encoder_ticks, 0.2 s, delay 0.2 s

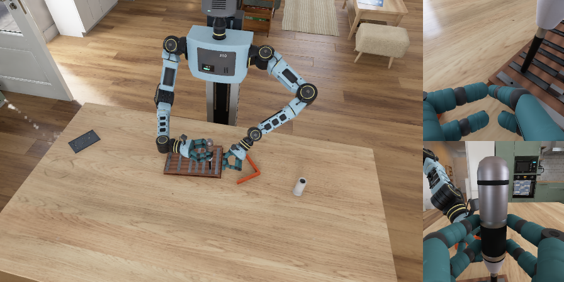R joints 37 6 -27 60 111 -71 1, 541 63 167, -2 100 1, 100 2 0, 25, tips 18 -21 131, 19 21 130, -19 21 130, -19 -21 130. L joints 62 60 -97 108 18 -17 145, 534 139 49, 64 -51 -58, -63 -78 0, 0, tips 1 0 132, 19 -13 105, -19 -13 106, -19 13 106. Torso joints 661. Base. Camera 1277 254 1166, -62 -15 -77, -23 97 -1
2464,2119,1737,2730,3311,1242,2058,25,18,-21,131,19,21,130,-19,21,130,-19,-21,130,2758,2730,944,3280,2254,1850,3698,0,1,0,132,19,-13,105,-19,-13,106,-19,13,106,661,0,0,2048

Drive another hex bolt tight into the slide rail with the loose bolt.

2465,2116,1737,2716,3311,1238,2048,10,18,-1,123,20,-11,113,-18,-11,114,-18,10,115,2760,2729,943,3278,2256,1851,3697,0,0,0,132,19,-13,105,-19,-13,106,-19,13,106,661,0,0,2048
